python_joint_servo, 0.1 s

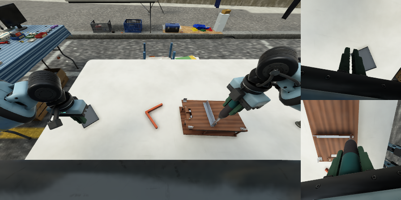R joints 82 65 -55 121 -96 104 -49, 405 -328 239, 1 -1 -100, -98 -19 -1, 33. L joints 74 64 -57 127 78 -98 57, 378 300 183, 0 0 -100, 0 100 0, 7. Torso joints 459. Base. Camera 156 0 609, 62 0 -78, 0 -100 0
right.servo_j([1.429, 1.137, -0.954, 2.120, -1.668, 1.814, -0.850])
right.gripper.move(0.033)
left.servo_j([1.291, 1.124, -0.999, 2.220, 1.362, -1.718, 1.001])
left.gripper.move(0.007)
torso.move(0.459)
base.move(0.000, 0.000, 0.000)

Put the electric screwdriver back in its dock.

right.servo_j([1.433, 1.135, -0.954, 2.120, -1.666, 1.820, -0.849])
right.gripper.move(0.000)
left.servo_j([1.290, 1.124, -0.999, 2.220, 1.362, -1.717, 1.000])
left.gripper.move(0.008)
